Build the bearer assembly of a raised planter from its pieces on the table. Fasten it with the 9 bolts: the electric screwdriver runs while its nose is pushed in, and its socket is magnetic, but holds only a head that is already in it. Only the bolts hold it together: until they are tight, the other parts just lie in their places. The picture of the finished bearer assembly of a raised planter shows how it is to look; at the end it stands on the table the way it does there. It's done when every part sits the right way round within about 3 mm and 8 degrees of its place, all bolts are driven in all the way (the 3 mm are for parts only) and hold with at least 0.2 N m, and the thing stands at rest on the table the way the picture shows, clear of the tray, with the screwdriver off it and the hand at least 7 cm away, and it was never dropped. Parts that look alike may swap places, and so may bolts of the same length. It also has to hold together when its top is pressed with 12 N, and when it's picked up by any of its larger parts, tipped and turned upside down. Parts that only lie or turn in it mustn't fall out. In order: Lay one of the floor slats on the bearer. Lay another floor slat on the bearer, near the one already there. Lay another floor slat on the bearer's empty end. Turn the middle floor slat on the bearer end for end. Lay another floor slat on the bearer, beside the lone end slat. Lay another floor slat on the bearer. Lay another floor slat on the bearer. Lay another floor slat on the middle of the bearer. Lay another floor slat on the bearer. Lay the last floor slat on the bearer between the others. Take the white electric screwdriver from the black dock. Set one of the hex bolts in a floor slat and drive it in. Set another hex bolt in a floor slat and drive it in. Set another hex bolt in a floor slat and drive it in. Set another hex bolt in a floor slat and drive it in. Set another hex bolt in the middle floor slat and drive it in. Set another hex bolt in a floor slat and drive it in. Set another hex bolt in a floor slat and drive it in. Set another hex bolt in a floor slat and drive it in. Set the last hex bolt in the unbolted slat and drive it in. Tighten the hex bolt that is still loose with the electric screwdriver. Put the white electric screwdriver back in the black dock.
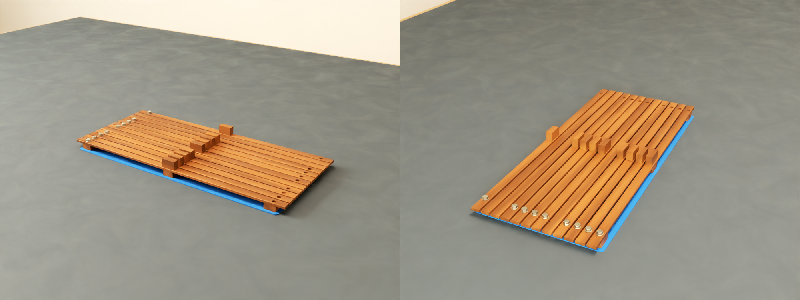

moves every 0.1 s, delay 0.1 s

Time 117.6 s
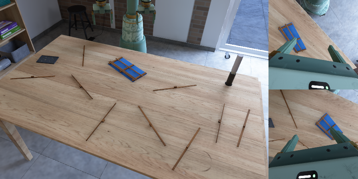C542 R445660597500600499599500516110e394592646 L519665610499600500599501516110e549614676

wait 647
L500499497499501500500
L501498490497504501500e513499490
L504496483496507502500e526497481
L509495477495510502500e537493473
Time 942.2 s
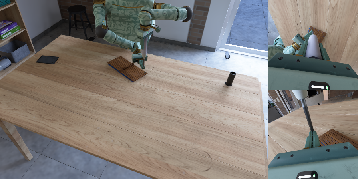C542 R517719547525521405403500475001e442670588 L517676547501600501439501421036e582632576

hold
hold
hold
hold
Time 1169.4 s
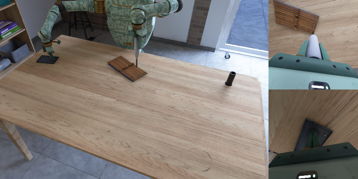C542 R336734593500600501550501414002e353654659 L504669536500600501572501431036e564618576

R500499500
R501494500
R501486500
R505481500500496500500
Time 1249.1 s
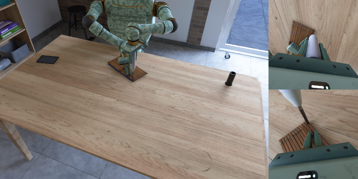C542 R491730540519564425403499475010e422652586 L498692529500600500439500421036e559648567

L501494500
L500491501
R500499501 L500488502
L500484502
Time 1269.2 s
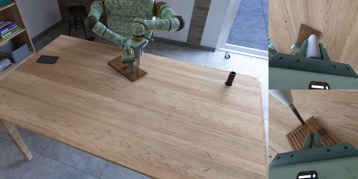C542 R497730546519564425403499475010e426653586 L507689537500600501439501421036e570645569

hold
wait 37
L500500500
L501501500
L501501500
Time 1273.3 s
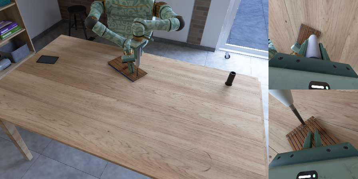C542 R497730546519564425403499475010e426653586 L507689537500600501439501421036e571646569

L500500500
L500500500
L500500501
L500500501
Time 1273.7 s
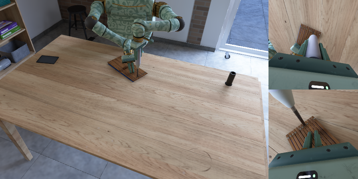C542 R496730546519564425403499475010e426653586 L507691537500600501439501421036e571646569

L500500501
L500500501
L500500501
L500500501
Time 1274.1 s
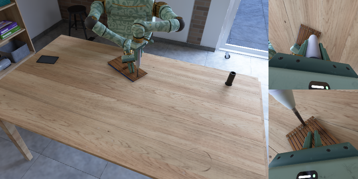C542 R497730546519564425403499475010e426653586 L507691537500600501439501421036e571647569

L500498501
hold
hold
hold
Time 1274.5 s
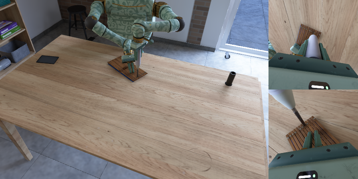C542 R497730546519564425403499475010e426653586 L507691537500600501439501421036e571647569

hold
hold
hold
hold
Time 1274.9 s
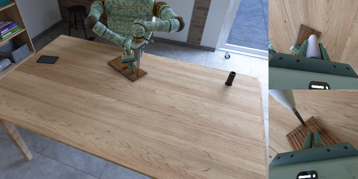C542 R497730546519564425403499475010e426653586 L507691537500600501439501421036e571647569

hold
hold
L500499501
hold
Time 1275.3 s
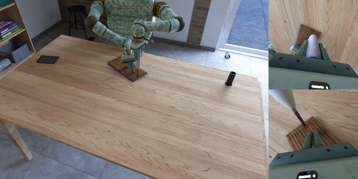C542 R497730546519564425403499475010e426653586 L507691537500600501439501421036e571647569

L500500501
L500501501
hold
L500501500
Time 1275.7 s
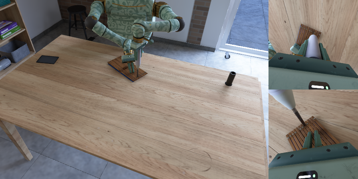C542 R497730546519564425403499475010e426653586 L507691537500600500439500421036e571647569

L500501500
hold
hold
hold
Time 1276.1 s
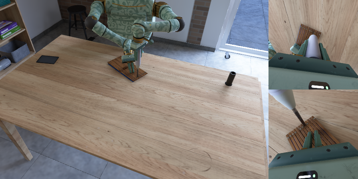C542 R497730546519564425403499475010e426653586 L507691537500600501439501421036e571647569

hold
L500502501
hold
hold
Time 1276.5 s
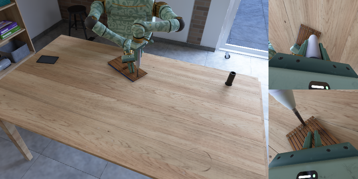C542 R497730546519564425403499475010e426653586 L507692537500600500439501421036e571647569

hold
hold
hold
hold
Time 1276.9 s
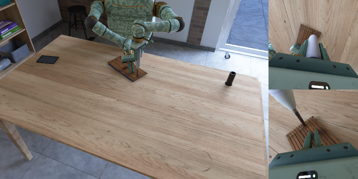C542 R497730546519564425403499475010e426653586 L507692537500600500439500421036e571647569

L500502500
hold
hold
hold
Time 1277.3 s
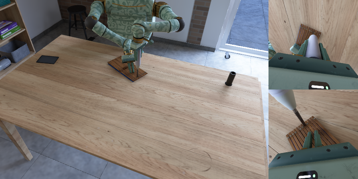C542 R497730546519564425403499475010e426653586 L507692537500600501439501421036e571647569

L500502501
hold
hold
hold
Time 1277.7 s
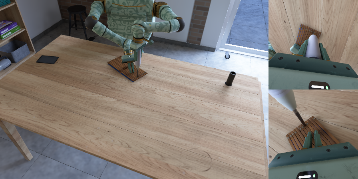C542 R497730546519564425403499475010e426653586 L507692537500600500439500421036e571647569

hold
hold
hold
L500502500
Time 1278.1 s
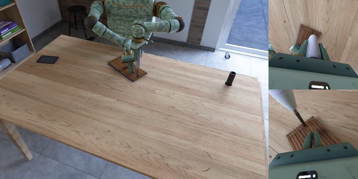C542 R497730546519564425403499475010e426653586 L507692537500600500439500421036e571647569

hold
hold
hold
L500502501
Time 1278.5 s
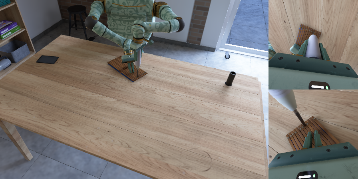C542 R497730546519564425403499475010e426653586 L507692537500600501439501421036e571647569

hold
hold
hold
hold
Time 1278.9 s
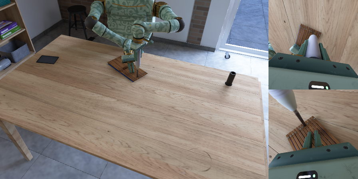C542 R497730546519564425403499475010e426653586 L507692537500600500439500421036e571647569

hold
L501502500
hold
hold
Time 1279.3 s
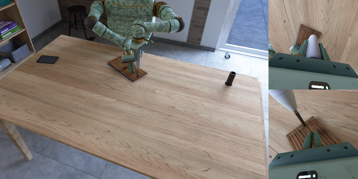C542 R497730546519564425403499475010e426653586 L507693537500600501440500420036e571647569

L500502501
L500503501
hold
L500502500
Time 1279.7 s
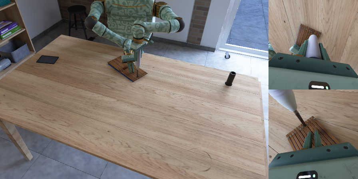C542 R497730546519564425403499475010e426653586 L507693537500600500439500421036e571648569

hold
hold
hold
hold
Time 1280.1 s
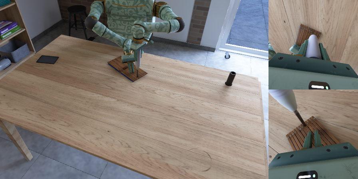C542 R497730546519564425403499475010e426653586 L507693537500600500439501421036e571648569

hold
hold
hold
hold
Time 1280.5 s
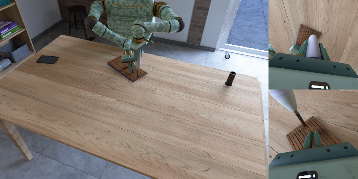C542 R497730546519564425403499475010e426653586 L507693537500600500439501421036e571648569

hold
hold
R500501500 L500501500
R500502500 L500499500
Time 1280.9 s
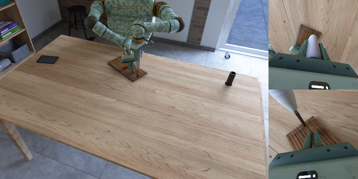C542 R497730546519564425403499475010e426653586 L507693537500600500439501421036e571648569

R500502501 L500498501
R500501501 L500498501
L501496500
L500493500
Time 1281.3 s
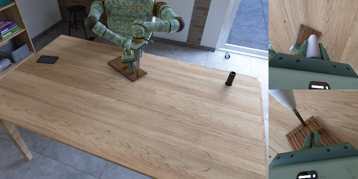C542 R497730546519564425403499475010e426653586 L507692537500600500439500421036e571647569

R500500501 L500490500
R500499501 L500486501
L500483501
R500498500 L500479501
